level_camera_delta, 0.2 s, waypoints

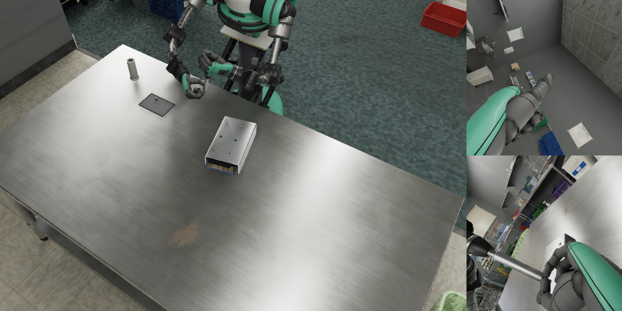R -116 1158 1300, 95 0 -32, -31 21 -93, 0, tips 16 40 105, 19 55 106, 6 45 64, -10 43 57, -22 42 52. L -120 933 1292, -60 -43 67, 69 14 71, 0, tips 67 -94 80, 22 -41 74, 5 -40 74, -11 -37 71, -27 -39 72. Base. Camera 1349, 0 77 63, 100 1 0

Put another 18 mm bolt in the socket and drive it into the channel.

R500497498492498502500t502510497i504485487m500500500r500500500l500500500 L500502500499500500500t496499500i500499497m500499496r500498495l500499497
